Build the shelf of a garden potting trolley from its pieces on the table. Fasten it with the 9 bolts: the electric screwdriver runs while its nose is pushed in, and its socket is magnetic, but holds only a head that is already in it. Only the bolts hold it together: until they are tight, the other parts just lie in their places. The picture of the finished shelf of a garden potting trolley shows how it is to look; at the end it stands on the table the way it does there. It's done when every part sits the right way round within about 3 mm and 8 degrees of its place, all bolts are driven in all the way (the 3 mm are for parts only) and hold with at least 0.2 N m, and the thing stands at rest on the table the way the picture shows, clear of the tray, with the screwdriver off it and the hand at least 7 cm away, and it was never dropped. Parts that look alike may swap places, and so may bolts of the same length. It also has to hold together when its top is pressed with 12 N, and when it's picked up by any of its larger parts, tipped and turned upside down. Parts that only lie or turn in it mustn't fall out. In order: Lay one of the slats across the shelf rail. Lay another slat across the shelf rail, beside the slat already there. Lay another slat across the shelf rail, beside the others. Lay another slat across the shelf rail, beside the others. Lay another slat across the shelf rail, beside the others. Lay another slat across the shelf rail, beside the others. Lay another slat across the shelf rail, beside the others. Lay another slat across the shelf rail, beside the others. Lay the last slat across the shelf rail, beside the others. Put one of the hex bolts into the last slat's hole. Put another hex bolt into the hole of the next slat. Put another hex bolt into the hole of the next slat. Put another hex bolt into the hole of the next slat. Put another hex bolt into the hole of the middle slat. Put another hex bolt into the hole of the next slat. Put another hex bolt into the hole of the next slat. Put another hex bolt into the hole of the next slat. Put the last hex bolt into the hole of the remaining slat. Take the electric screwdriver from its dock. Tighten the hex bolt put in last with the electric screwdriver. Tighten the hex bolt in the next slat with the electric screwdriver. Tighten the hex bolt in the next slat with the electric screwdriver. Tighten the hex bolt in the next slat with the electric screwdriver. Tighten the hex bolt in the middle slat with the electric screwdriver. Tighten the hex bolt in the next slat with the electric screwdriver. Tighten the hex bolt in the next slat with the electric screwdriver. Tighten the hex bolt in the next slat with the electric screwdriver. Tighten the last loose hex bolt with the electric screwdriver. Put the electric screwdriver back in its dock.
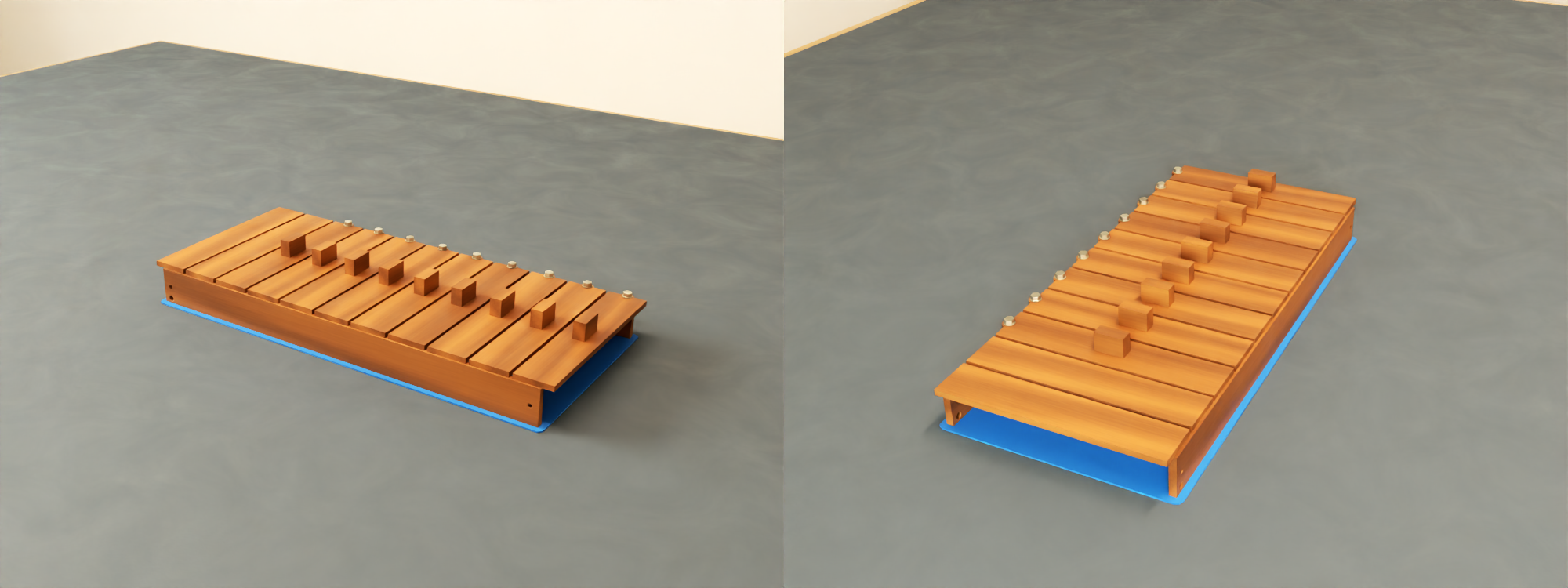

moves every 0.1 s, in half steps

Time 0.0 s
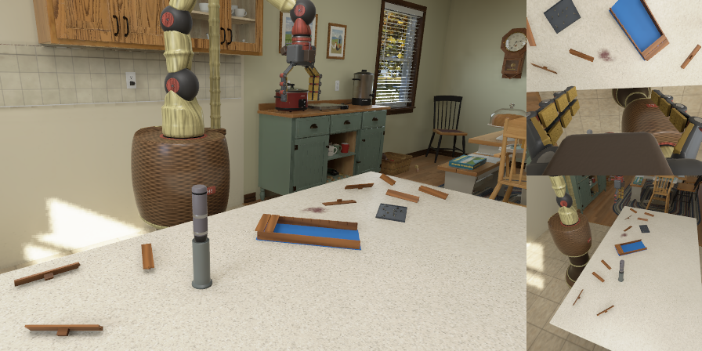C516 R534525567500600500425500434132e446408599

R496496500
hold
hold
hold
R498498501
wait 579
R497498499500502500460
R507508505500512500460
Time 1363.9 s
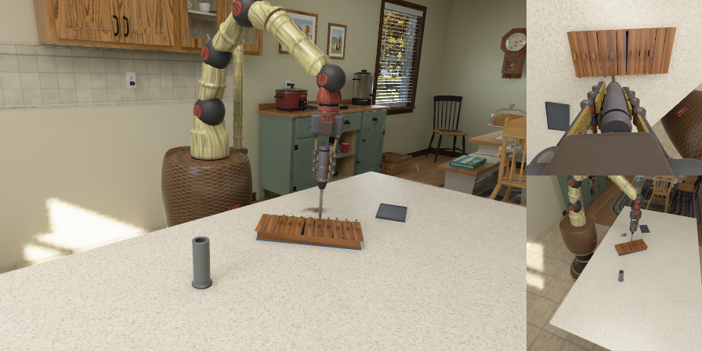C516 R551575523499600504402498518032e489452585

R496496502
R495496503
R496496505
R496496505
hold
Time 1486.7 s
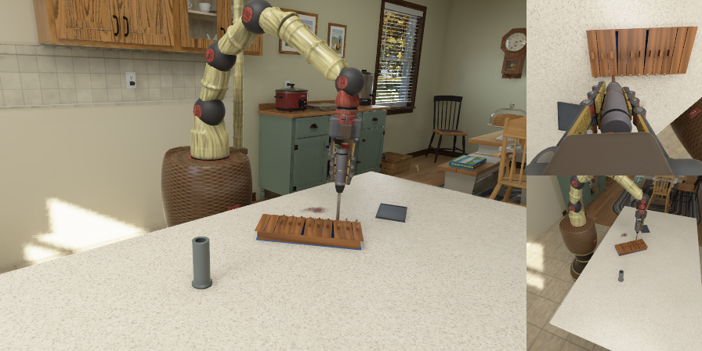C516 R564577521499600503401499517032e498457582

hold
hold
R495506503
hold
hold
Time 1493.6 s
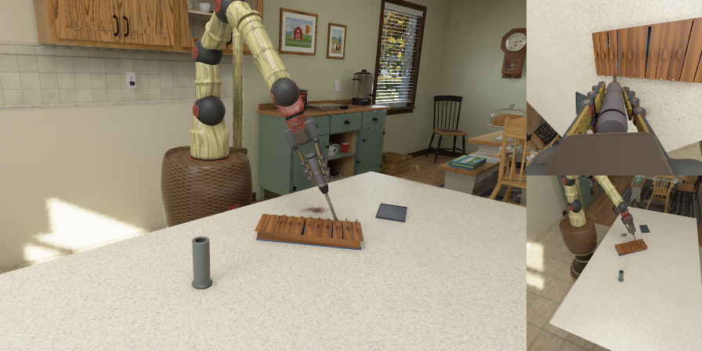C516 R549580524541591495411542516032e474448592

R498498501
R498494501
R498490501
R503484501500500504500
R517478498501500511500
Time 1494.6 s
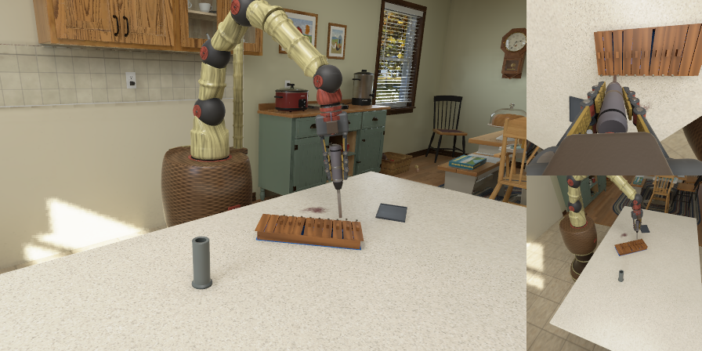C516 R563575522514599499402513517032e488450587

R550488491504500528500
R539490492505500522500
R525496496503500514500
R512500498501500506500
R503500501
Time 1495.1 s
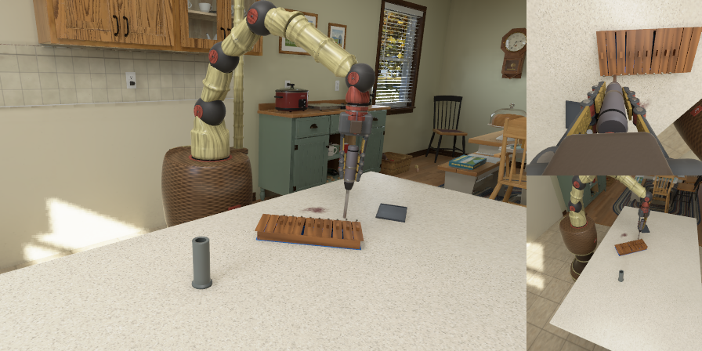C516 R571574520498600502402498518032e501458581

R498496501500500500500
R498494501
hold
hold
hold
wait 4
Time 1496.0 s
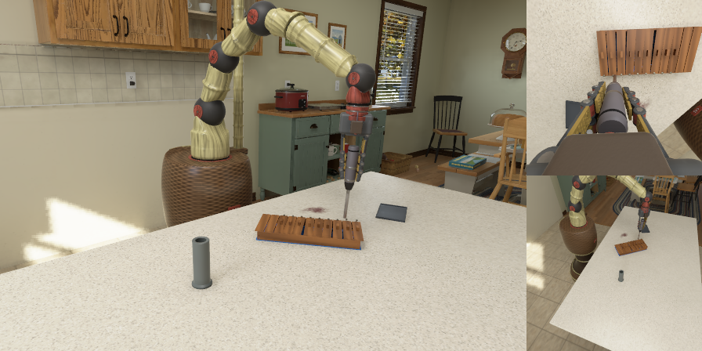C516 R571575520498600502402498518032e501458581

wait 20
R496494500498500496500
R496494500498500492500
hold
hold
hold
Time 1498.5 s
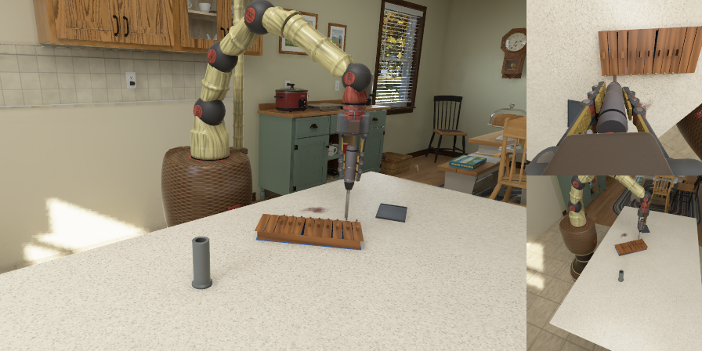C516 R571574520502600501402502518032e500457582

hold
hold
hold
R496494500499500498500
R496494500
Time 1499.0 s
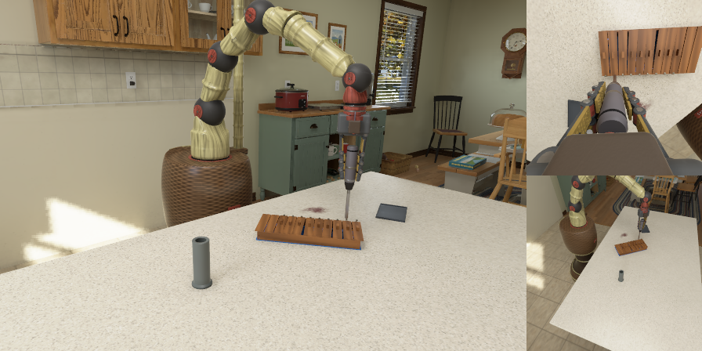C516 R571575520502600501402502518032e500457582

hold
hold
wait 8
R498496501
R498498501
hold
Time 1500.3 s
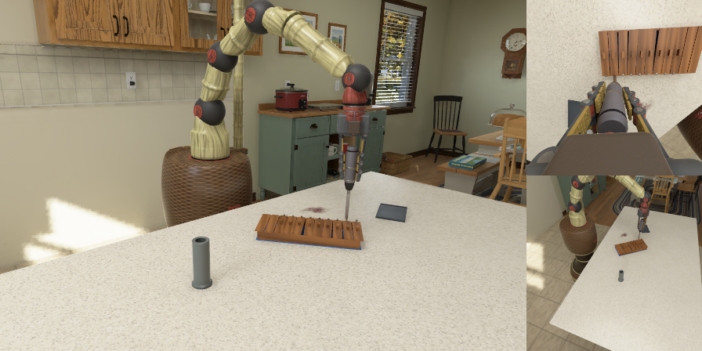C516 R571575520502600501402502518032e500457582

R496498502
hold
R496498502
hold
hold
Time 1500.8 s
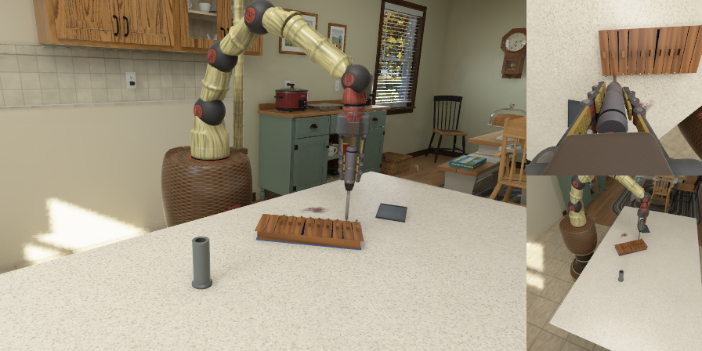C516 R571575521503600501402502518032e499457582

hold
hold
hold
hold
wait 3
R496496502
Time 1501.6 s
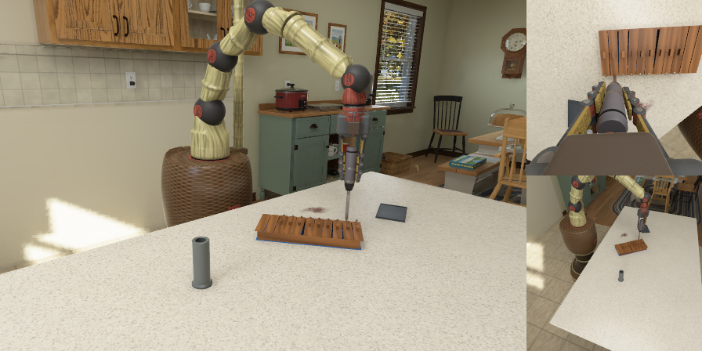C516 R571575521503600501402502518032e499457582

R498496501
hold
hold
R497496499
R496496497
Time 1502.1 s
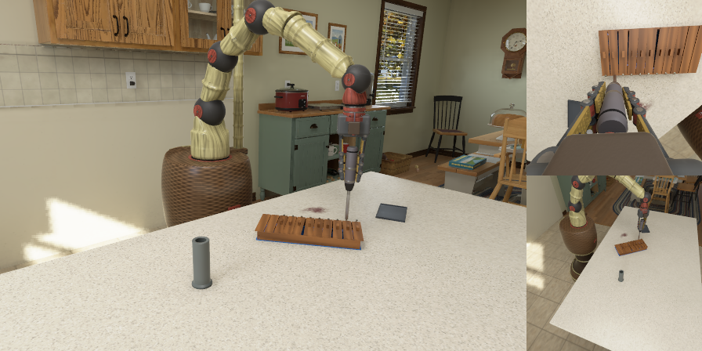C516 R571575521502600501402502518032e500457582

hold
R499494498
R498492501
R498494501
hold
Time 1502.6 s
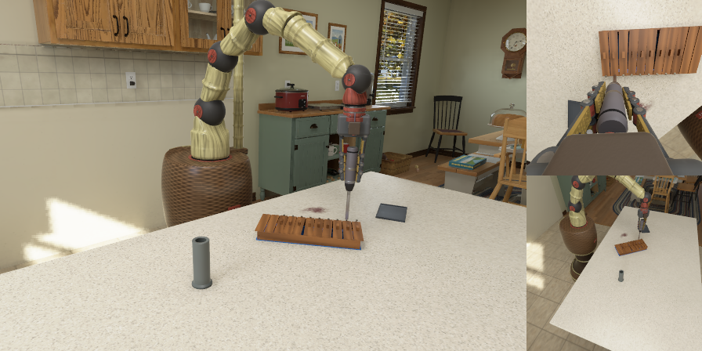C516 R571575520502600501402502518032e500457582

R497496499
R495496498
R494498501
R495498503
R496498502
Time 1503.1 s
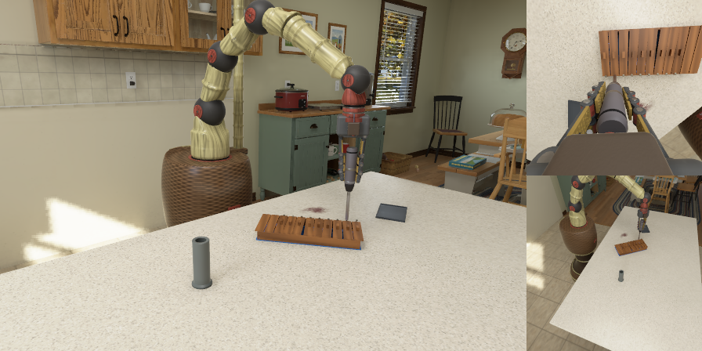C516 R571576520503600501402503518032e499457582

R497498499
hold
R497496499
R496496502
hold
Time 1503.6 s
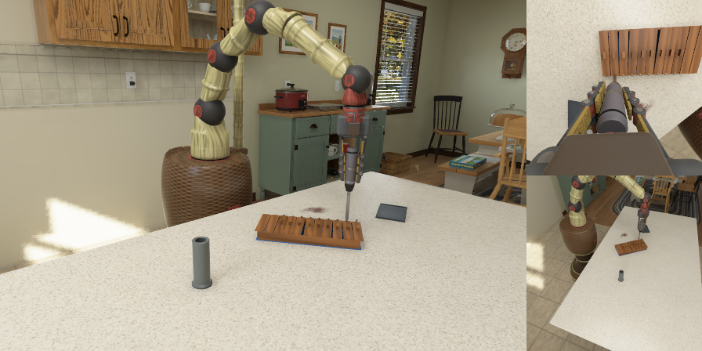C516 R571576520503600501402502518032e500458581

hold
hold
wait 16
R497498499
R496502502
R496504502
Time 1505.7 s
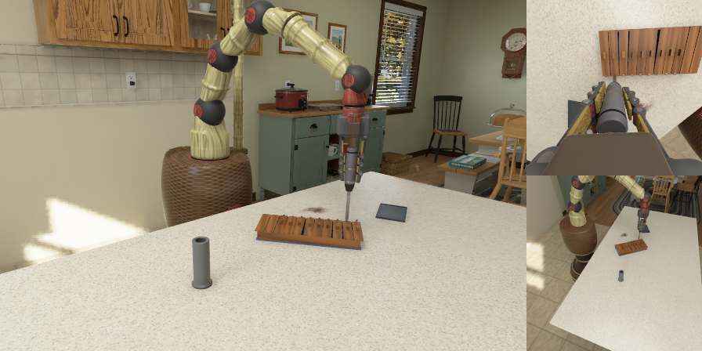C516 R571576520503600501402502518032e500458582

hold
R496504502
hold
R495506503
hold
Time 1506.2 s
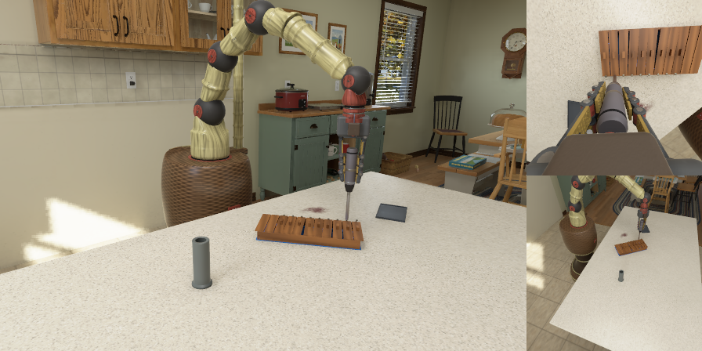C516 R571576520503600501402502518032e500458582

hold
hold
R496506502
hold
hold
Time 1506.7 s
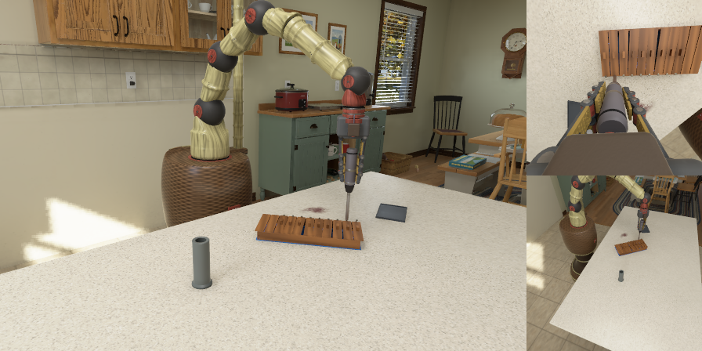C516 R571577521503600501402502518032e500458582

hold
hold
hold
hold
hold
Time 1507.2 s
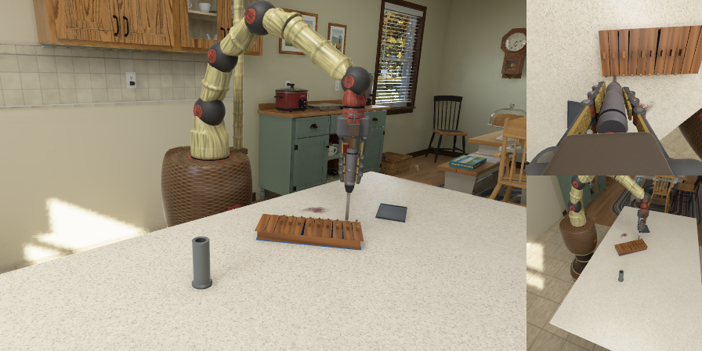C516 R571577521503600501402502518032e500458582

hold
hold
hold
R494504501
R496506500
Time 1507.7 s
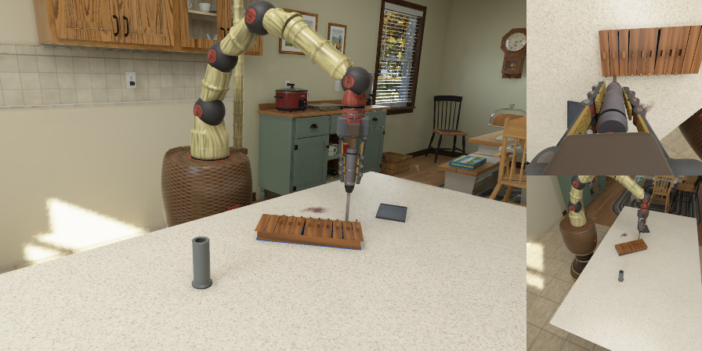C516 R571577521503600501402503518032e500458581

hold
hold
hold
R496506502
hold
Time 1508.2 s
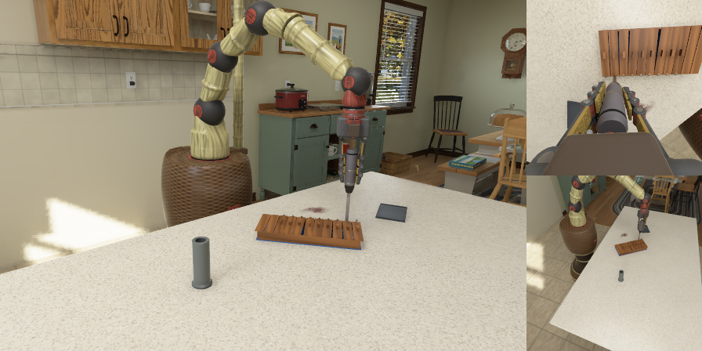C516 R571577520503600501402502518032e500458581

hold
hold
hold
R496506502
hold
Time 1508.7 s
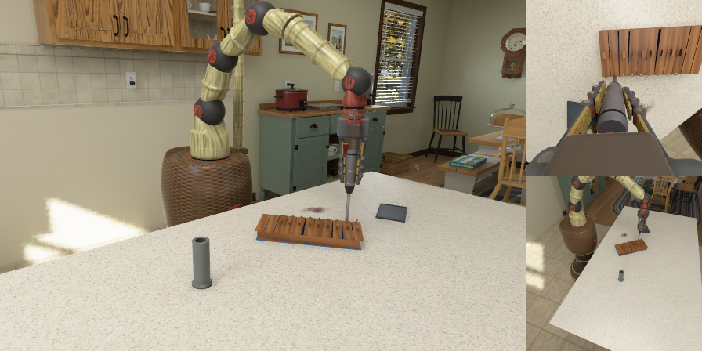C516 R571577520502600501402502518032e500458581

hold
R495506503
hold
hold
R496506502
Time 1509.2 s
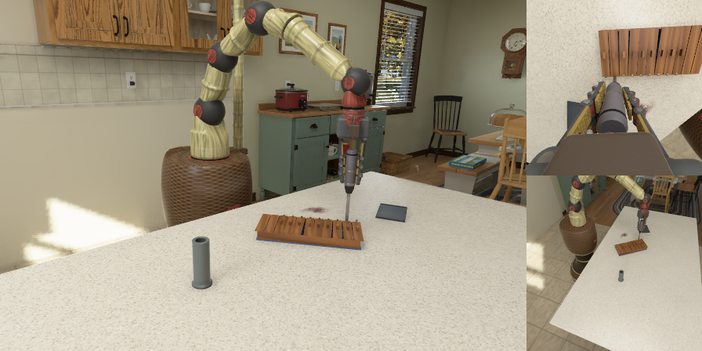C516 R571577520503600501402502518032e500458581

hold
hold
hold
hold
R494508501
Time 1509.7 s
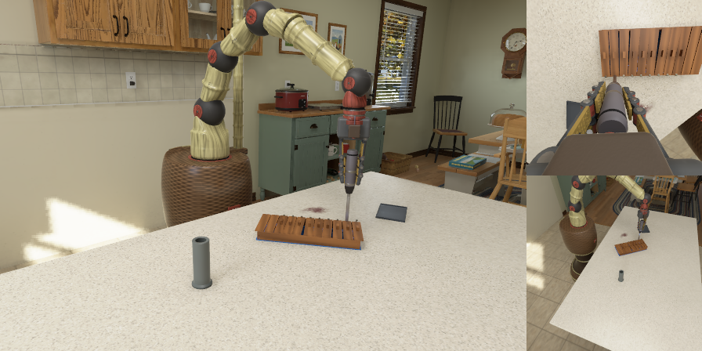C516 R571578520502600501401502517032e501458581

hold
R496506500
hold
R496506502
hold
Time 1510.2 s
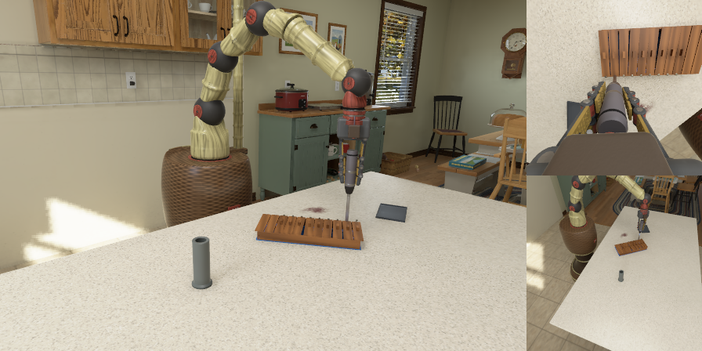C516 R571578520502600501402502518032e501459581

hold
hold
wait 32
R494500501
R491494500500500496500
R475494504498500483500
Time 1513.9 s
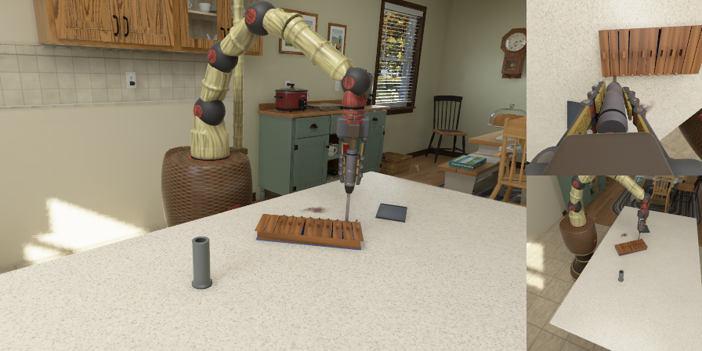C516 R571577520503600501402503518032e500458581

R459498508495500471500
R448502510493500463500
R448506510493500463500
R453510510494500464500
R456512508495500469500
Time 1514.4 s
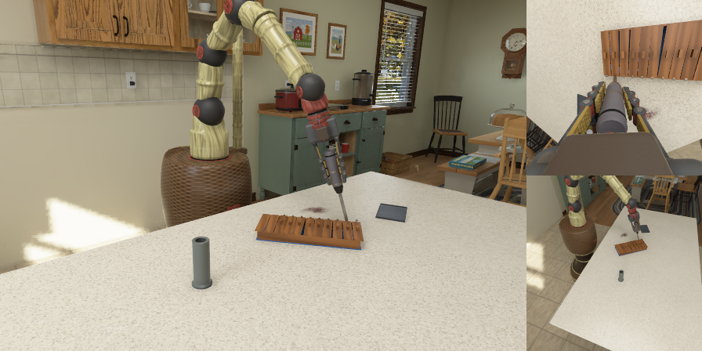C516 R559579522535594496408535516032e482450588

R471510505496500480500
R486502503
R498498501
hold
hold
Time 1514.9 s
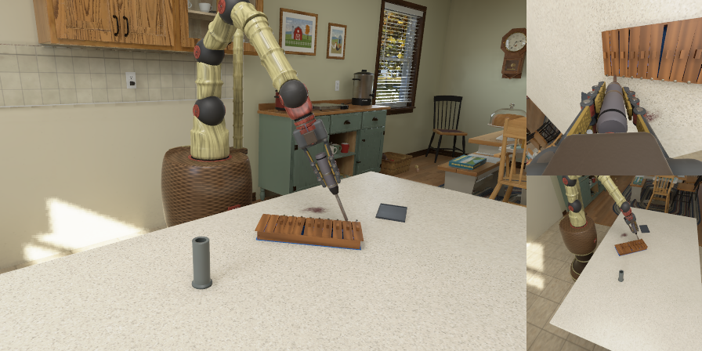C516 R556580523543590494411544515032e477449590

hold
hold
hold
hold
hold
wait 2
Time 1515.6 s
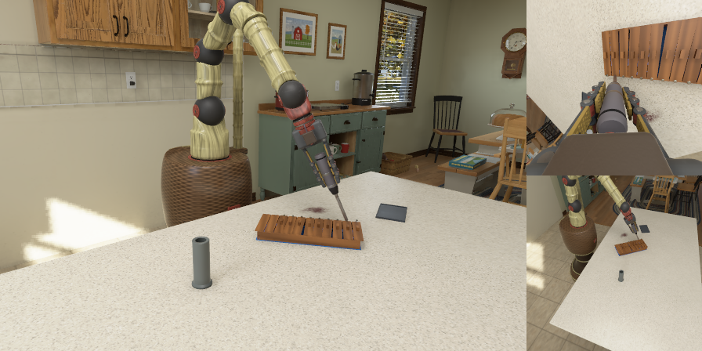C516 R556580523544589494412545515032e477450590

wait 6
R498496501
R498494501
R496488502
R496484502
R511478499502500508500
